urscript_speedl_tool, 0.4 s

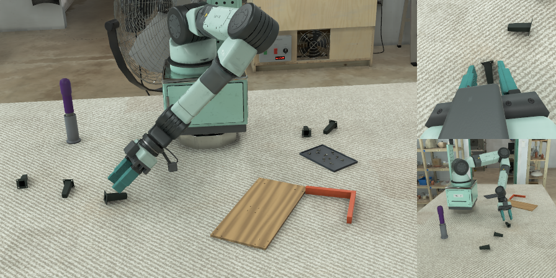R -282 787 1433, -72 64 -28, -36 0 93, 44. Camera 840, -2 42 91, 100 4 0

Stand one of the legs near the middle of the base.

speedl(in_tool([-0.052, 0.002, 0.038, 0.00, 0.00, 0.00]), a=5)
rq_move(162)
